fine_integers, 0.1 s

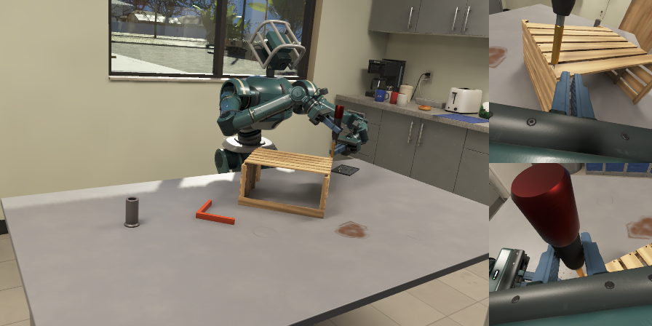R 630 -98 277, 76 40 -51, 47 -88 2, 29. L 586 -62 174, 22 -95 -21, -97 -23 -1, 4. Base. Camera 1801 -1319 589, -79 54 -28, 54 84 8
63047,-9831,27744,-24650,-6305,-14172,2926,58580,-6165,17393,15421,-12314,12561,433,0,0,0

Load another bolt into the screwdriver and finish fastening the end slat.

63070,-9773,27723,-24667,-6326,-14185,7,58557,-6169,17397,15420,-12316,12564,716,-4,-8,-1
